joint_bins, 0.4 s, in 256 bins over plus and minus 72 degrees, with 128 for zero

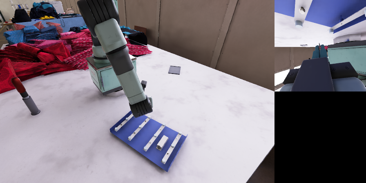R joints 21 64 18 103 11 64 16, 312 20 88, -65 51 -57, -56 -82 -9, 6. Camera 772 -308 553, -69 44 -58, 56 83 -3

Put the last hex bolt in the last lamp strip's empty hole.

131 144 120 102 120 159 127 10
